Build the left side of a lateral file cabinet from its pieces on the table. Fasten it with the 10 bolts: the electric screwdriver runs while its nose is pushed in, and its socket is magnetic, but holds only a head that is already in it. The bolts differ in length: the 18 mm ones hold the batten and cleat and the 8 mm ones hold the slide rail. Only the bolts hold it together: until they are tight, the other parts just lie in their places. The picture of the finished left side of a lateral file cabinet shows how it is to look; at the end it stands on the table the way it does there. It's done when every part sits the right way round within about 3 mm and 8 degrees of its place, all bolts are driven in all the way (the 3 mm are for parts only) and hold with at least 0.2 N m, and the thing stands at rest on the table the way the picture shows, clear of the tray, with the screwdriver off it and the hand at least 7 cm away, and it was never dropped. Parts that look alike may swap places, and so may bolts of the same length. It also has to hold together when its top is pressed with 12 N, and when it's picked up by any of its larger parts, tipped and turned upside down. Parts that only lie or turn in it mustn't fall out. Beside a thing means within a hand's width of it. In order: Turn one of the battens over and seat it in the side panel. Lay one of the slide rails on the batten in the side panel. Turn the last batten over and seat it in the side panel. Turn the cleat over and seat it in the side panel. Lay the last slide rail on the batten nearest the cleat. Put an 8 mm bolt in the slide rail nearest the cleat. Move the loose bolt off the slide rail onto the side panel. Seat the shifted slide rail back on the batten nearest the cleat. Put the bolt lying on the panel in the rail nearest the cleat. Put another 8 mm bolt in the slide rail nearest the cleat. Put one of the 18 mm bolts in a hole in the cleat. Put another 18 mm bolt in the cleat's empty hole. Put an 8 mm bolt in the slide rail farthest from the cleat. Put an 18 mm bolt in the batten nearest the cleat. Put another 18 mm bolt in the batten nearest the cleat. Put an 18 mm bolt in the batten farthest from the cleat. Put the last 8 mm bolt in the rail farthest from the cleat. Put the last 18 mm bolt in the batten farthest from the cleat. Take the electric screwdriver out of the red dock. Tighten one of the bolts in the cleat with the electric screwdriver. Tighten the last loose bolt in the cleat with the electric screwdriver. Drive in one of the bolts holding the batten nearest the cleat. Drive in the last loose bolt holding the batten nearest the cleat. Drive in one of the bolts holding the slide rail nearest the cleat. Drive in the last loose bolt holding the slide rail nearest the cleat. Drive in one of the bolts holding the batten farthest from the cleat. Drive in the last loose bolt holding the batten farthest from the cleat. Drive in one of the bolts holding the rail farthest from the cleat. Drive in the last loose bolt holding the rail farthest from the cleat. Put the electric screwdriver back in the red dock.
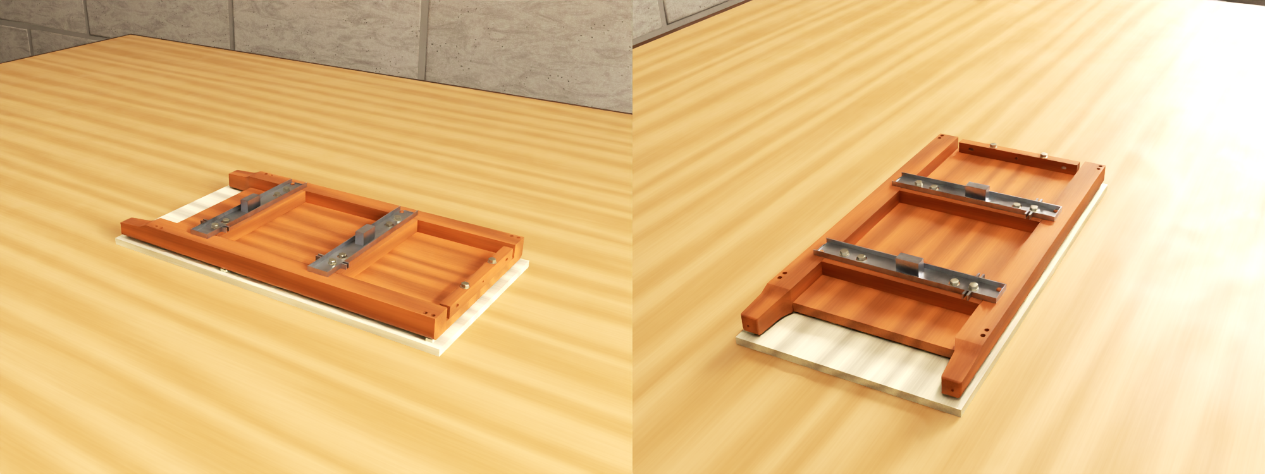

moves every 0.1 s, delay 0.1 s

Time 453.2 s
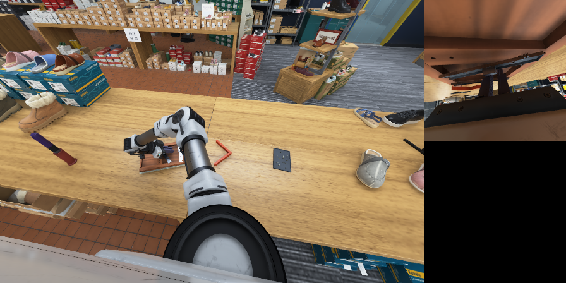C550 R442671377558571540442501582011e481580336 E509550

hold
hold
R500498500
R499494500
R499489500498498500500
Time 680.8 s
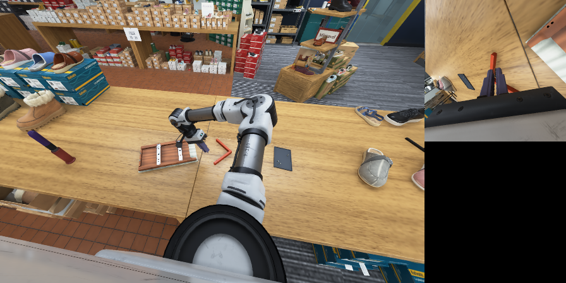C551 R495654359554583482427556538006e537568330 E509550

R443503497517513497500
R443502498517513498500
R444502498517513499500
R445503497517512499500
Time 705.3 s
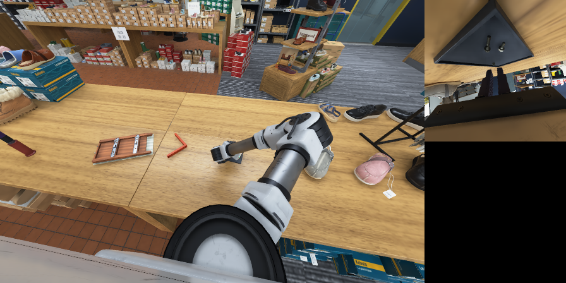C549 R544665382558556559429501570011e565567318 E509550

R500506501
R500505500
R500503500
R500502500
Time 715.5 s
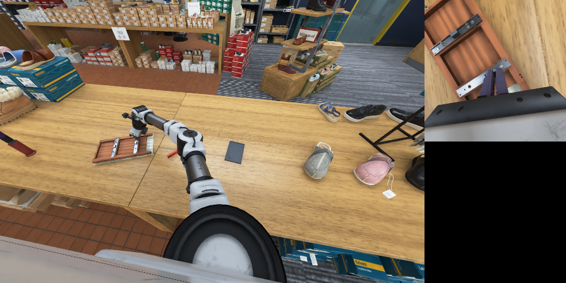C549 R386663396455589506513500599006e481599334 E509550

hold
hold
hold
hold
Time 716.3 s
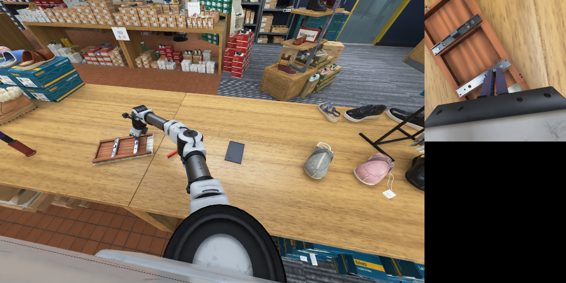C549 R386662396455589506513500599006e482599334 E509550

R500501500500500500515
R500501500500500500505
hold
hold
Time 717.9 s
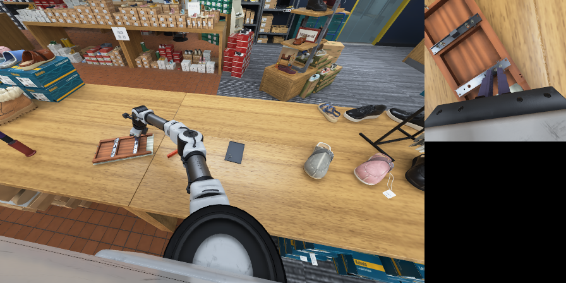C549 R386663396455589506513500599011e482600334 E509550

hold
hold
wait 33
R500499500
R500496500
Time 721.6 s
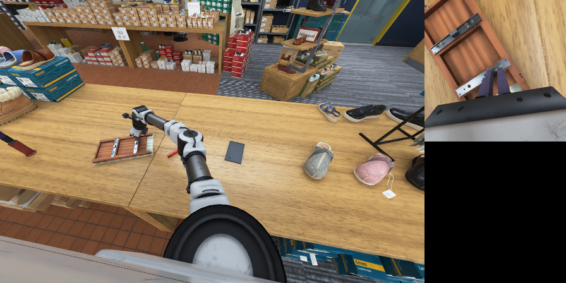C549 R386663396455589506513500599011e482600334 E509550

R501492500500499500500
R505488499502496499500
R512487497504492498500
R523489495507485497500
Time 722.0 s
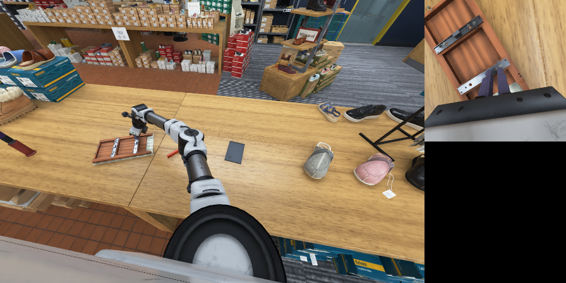C549 R387660395455589505511499599011e483598335 E509550

R533493495509479496489
R540496494511474495500
R543498492512471494500
R544499491512470494500
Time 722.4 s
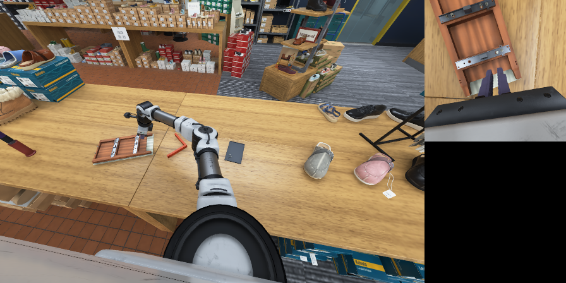C549 R399656393458591505483487598011e497598338 E509550

R544498490511470494500
R543498491511470494500
R543497492511470494500
R543497492510469494500
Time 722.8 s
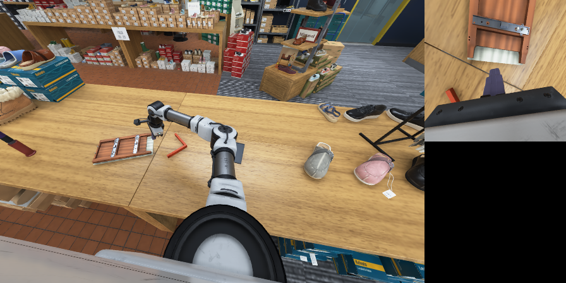C549 R417656390464593504444474578000e514597338 E509550

R543497492509469494500
R544497492509469495500
R544498492509469495500
R545498492509469495500
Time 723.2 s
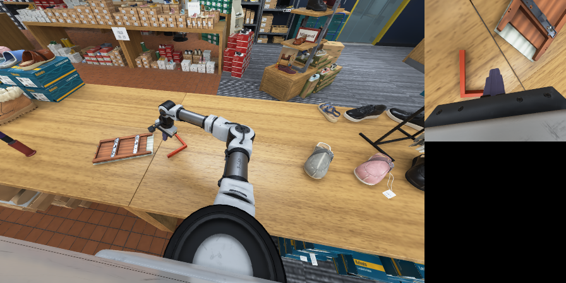C549 R435654387470595504414471543000e529594336 E509550

R544499493508469494500
R544500493507469494500
R544501492507469495500
R545500491507469495500
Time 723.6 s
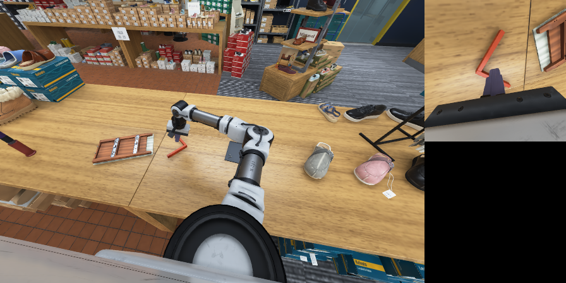C549 R453654384476597503403476498000e542592331 E509550

R545499492506468495500
R544500492506468495500
R543502492505468495500
R544502492505468495500
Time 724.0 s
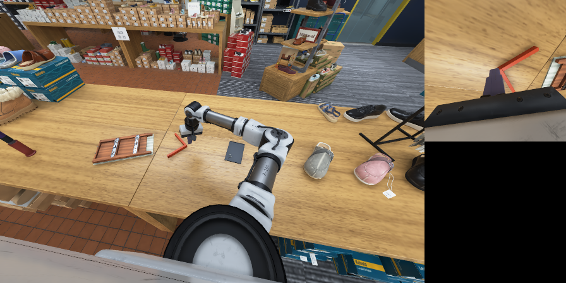C549 R471654380481598502413484454000e555589325 E509550

R544503492504468495500
R544503491504468495500
R544502492504468495500
R544503492503468495500e521496480
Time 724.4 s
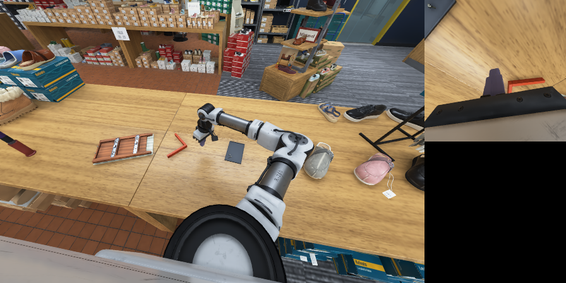C549 R489655377487599502441493419000e565586317 E509550

R544503492502468495500
R544503492502468496500
R545501493502468496500
R544501493501468496500
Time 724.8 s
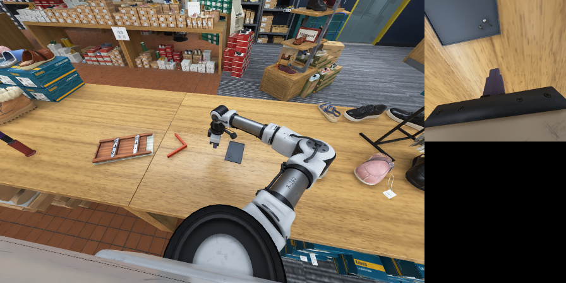C549 R507656374492600501482500402000e574583309 E509550

R542501492501468495500
R539501492501470496500
R534500493500474497500
R524500495499482498500
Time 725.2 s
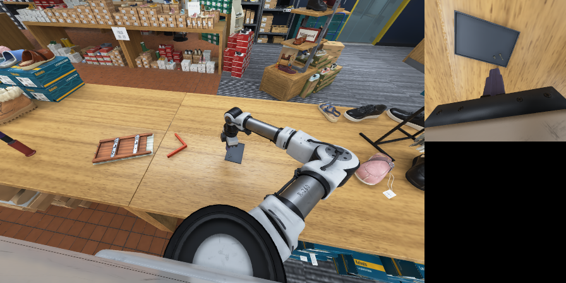C549 R525656371498600501527501404000e581579300 E509550

R514500497500489498500
R506500499
hold
hold
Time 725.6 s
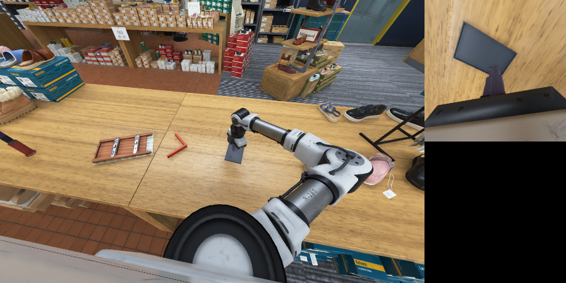C549 R532656369500600501544500410000e583578297 E509550

hold
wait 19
R500505500
R501516500500499500500
R501524501
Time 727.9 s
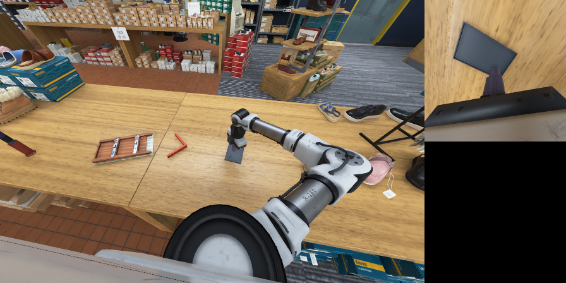C549 R532657370500600501544500410000e583578297 E509550

R500527501
R500522501
R500515500
R500508500
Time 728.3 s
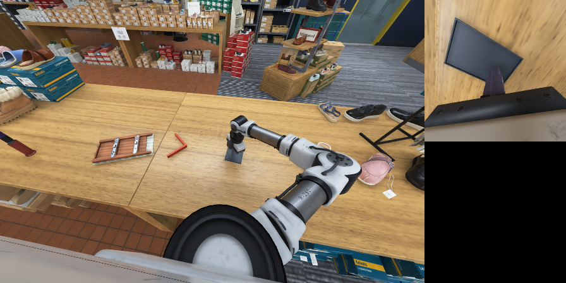C549 R532667370500600500545500411000e582583298 E509550

R500505500
R501503500
R500502500
R500501500
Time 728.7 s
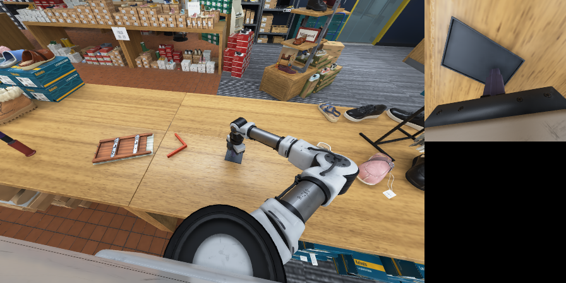C549 R532669370500600500545500411000e581584298 E509550

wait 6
R499500499
hold
R498500498
R496501498
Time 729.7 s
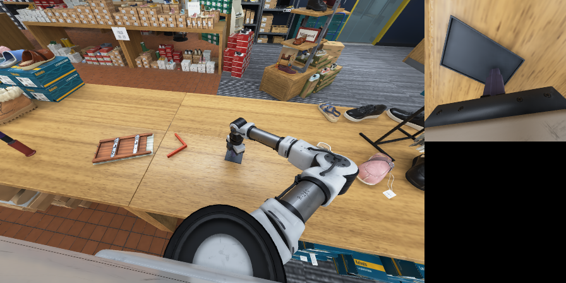C549 R532669370500600501545500410000e581585298 E509550

R495501498
R494500498
R495500498e499504500
R496500498
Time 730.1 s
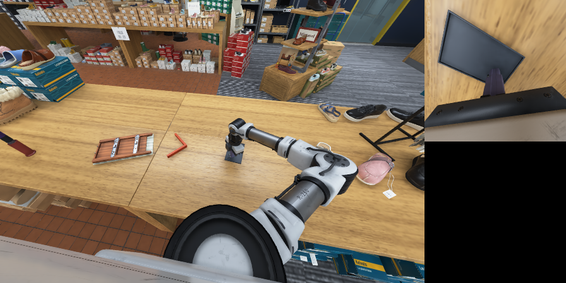C549 R530670369500600501545500410000e581585299 E509550

R497500498
hold
hold
R500500500
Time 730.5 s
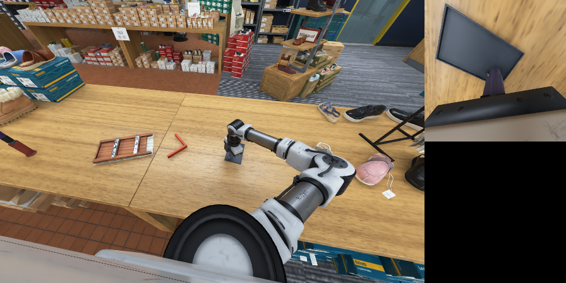C549 R529670368500600501545500410000e581586298 E509550

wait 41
R500499500
R500496501
R501490502499500501500
R502482505499502502500
R503477507498503504500
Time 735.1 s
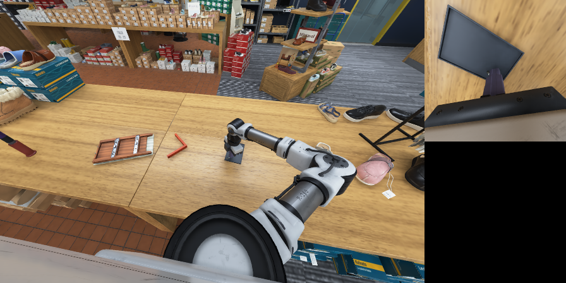C549 R529668368500600500545500411000e581586299 E509550

R504475510498504505500
R503478509498504504514
R502483507499504503511
R500489505499502502500
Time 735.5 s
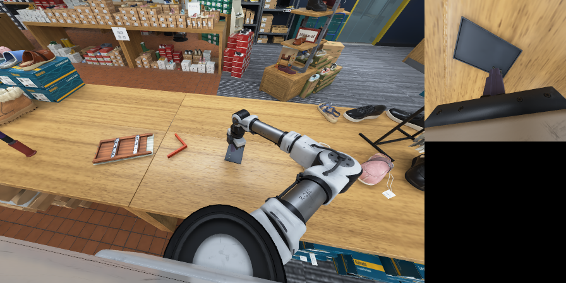C549 R530659372494600498540500408000e582582299 E509550

hold
hold
hold
hold
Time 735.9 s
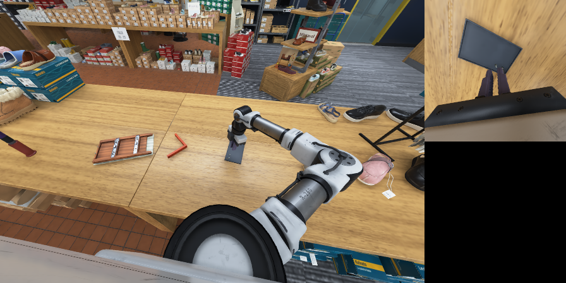C549 R530656373492600497538500408011e581581299 E509550

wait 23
R500501500
R500506500
R499514500
R498523499
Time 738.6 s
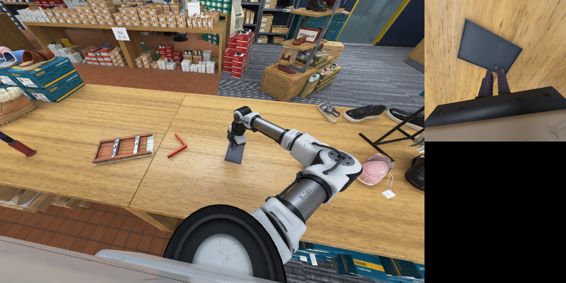C549 R530658373493600497538500408011e581582299 E509550

R497528498
R497524499
R498517500500501500500
R499511500
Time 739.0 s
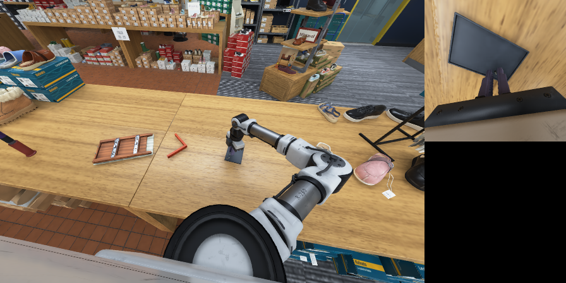C549 R529668373492600497538500408011e580587300 E509550

R500508500
R500505500
R500504500
hold
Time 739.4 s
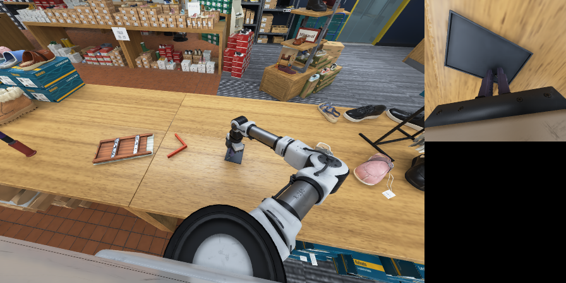C549 R529670373492600497538500407011e580588300 E509550

R501502500
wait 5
R500500500500500500489
hold
hold
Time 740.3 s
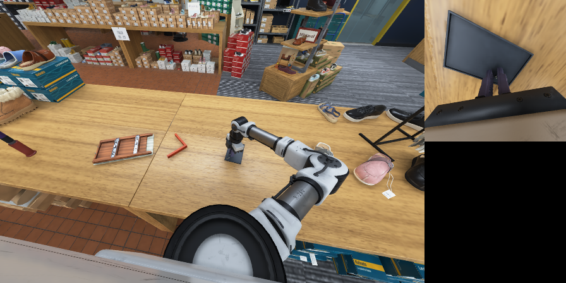C549 R529671373492600497538500407011e580589300 E509550

hold
hold
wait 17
R500499500
R500496501
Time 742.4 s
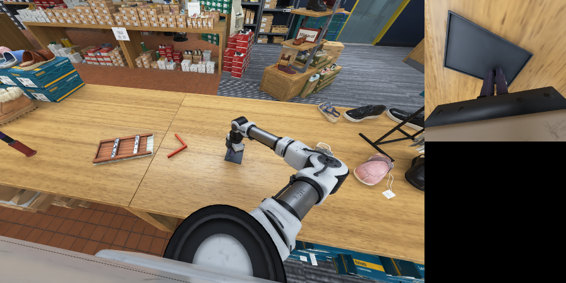C549 R529671373492600497538500407006e580589300 E509550

R498490501500501501500
R492483500499504501500
R485477500498509502500
R475474500496516504500
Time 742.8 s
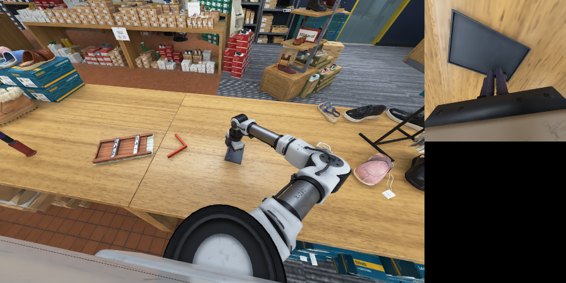C549 R527666373491600496534500406006e580587300 E509550

R466475500494521506500
R458480500492525507500e490504514
R455487502491527507500
R453492502490529507500
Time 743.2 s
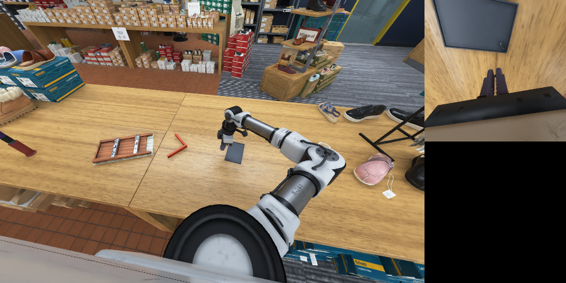C549 R513657373481598492504493400006e577585305 E509550

R453494502489529507500
R452497501487529506500
R452497501486528506500
R451497501486528506500
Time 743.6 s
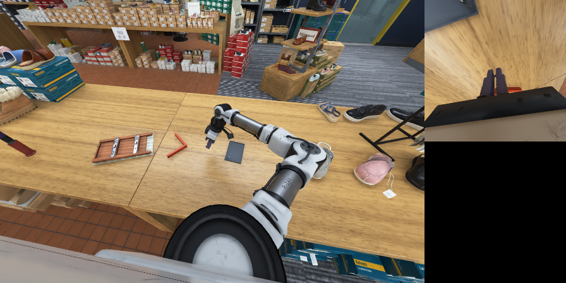C549 R493654373469594486465475410006e571588312 E509550

R452497500485528505500
R453498500484527504500
R453499501483526504500
R453499502483526504500
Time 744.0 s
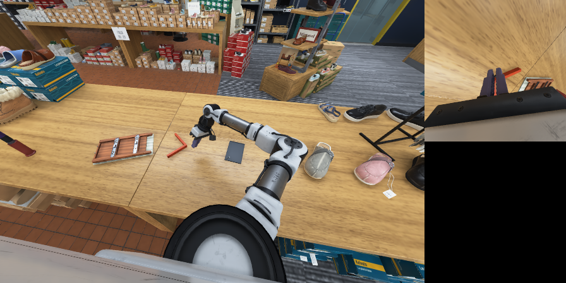C549 R474653373456588481437455437006e562592319 E509550

R452498501482525504500
R452498500480525503500
R452499500479524503500
R452502501479524502500
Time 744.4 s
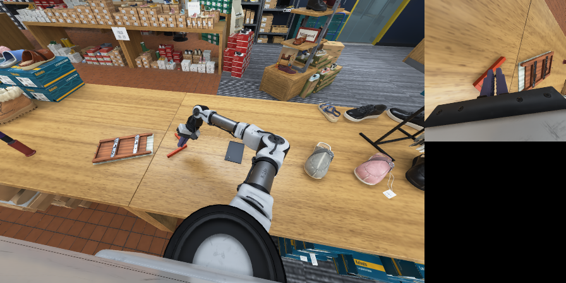C549 R454652373445580475423440477006e553595325 E509550

R452503501478523502500
R452502501477522502500
R452502500477521502500
R451502500477520501500
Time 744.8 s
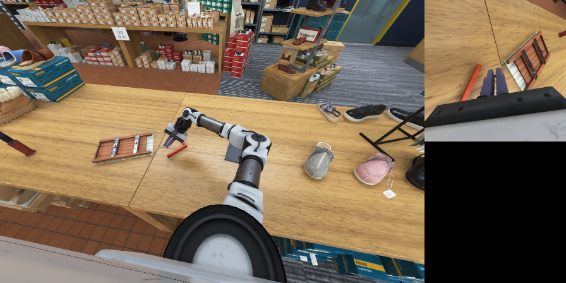C549 R434653374434569471425438522006e541599330 E509550

R452503501476520501500
R452503501474519500500
R452503501474518500500
R451503500473517500500
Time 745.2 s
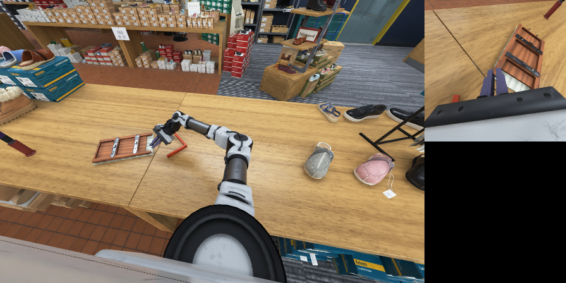C549 R414654374426558467436453561006e527604334 E509550

R452504500474516500500
R454505501474514500500
R460506501477512500500
R470508501482509500500
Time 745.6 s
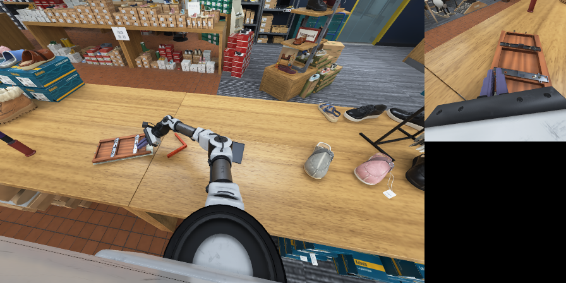C549 R395656374419546464452482586006e509608335 E509550

R481509501489506500500
R491507501495503500500
R497505500
hold
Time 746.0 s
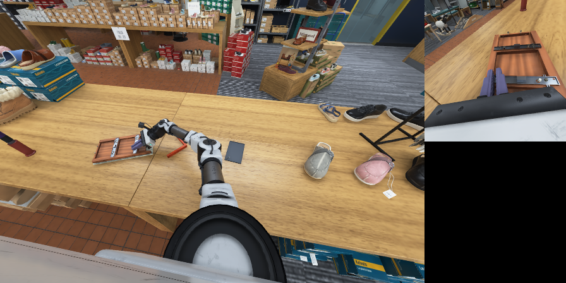C549 R388659374416541464458494591006e499611334 E509550

hold
R500501500
hold
hold
hold
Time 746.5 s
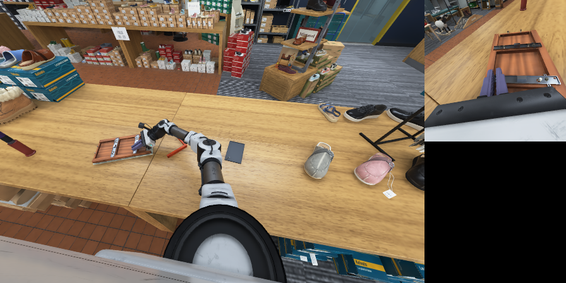C549 R388660374416541464458494591006e499611333 E509550

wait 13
R501500500
hold
hold
hold
hold
hold
hold
R500501500
R500502500
R500503500
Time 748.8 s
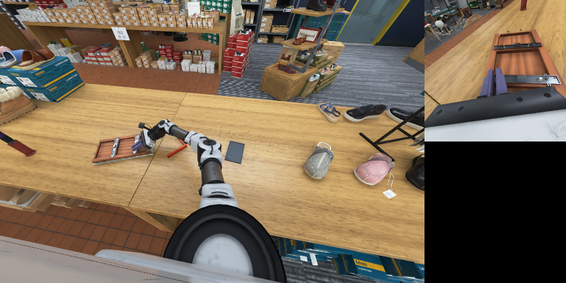C549 R388660374416541464458494591006e499611333 E509550

hold
R500502500
R500502500
R500503500
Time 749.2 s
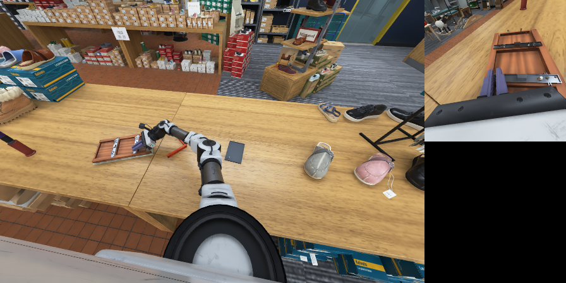C549 R388661374416541464458494591006e499612333 E509550

R500504500
hold
R500504500500500499500
hold
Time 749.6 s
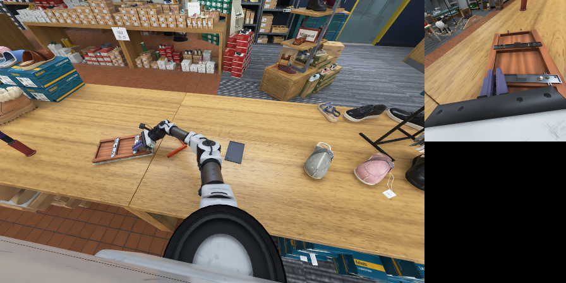C549 R388663377416540465459494591006e498615335 E509550

hold
hold
hold
hold
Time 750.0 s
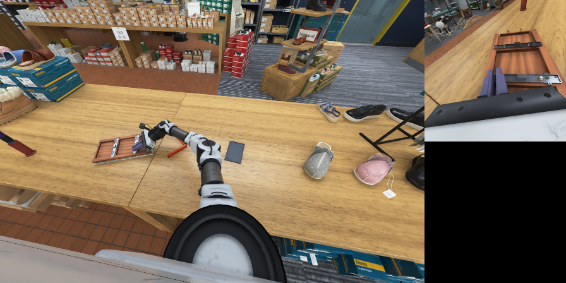C549 R388663377416540465459494591006e498615335 E509550

hold
R500502499
R500499499
hold
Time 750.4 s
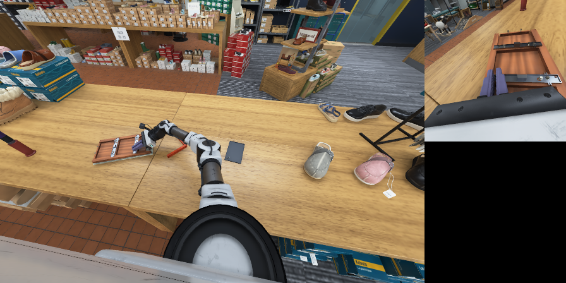C549 R388663377416540465459494591006e498615336 E509550

R499499499
hold
hold
hold
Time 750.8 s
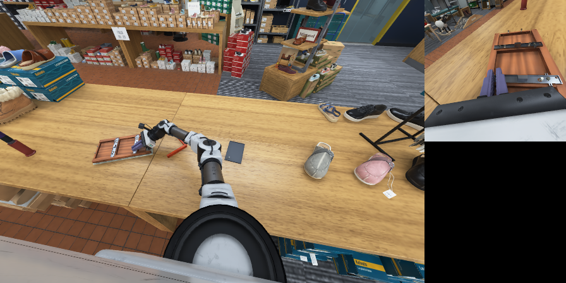C549 R388660373416541464458494591006e499611333 E509550

R500501500
R500502500
R500503500
hold
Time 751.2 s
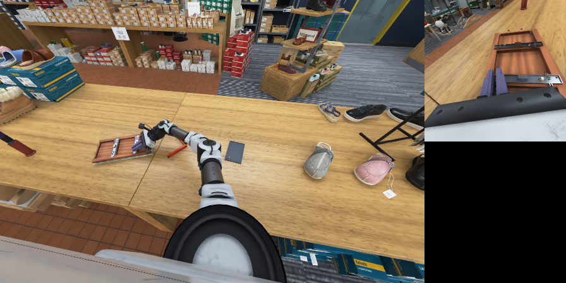C549 R388661373416541464458494591006e499612333 E509550

hold
hold
hold
hold
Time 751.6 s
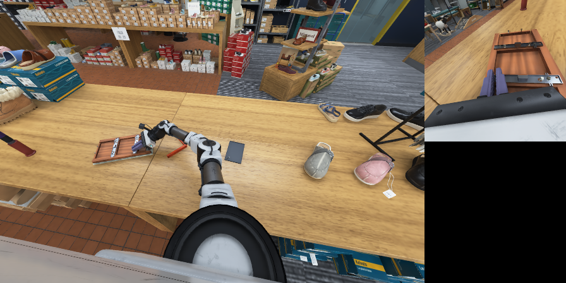C549 R388661373416541464458494591006e499612333 E509550

hold
hold
hold
R500502500
